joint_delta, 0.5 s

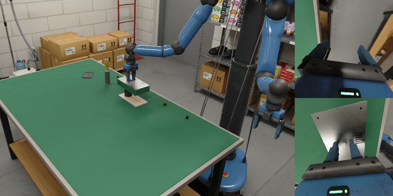R joints 40 22 71 0 -94 -127, 454 -527 153, -1 0 -100, -100 5 1, 36. L joints 34 15 99 0 -114 -34, 439 462 252, 0 0 -100, 0 100 0, 94. Torso joints 815. Base. Camera 1547 851 965, -59 -65 -48, -75 66 3

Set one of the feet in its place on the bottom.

R503455618528405486500 L501500500500500499500
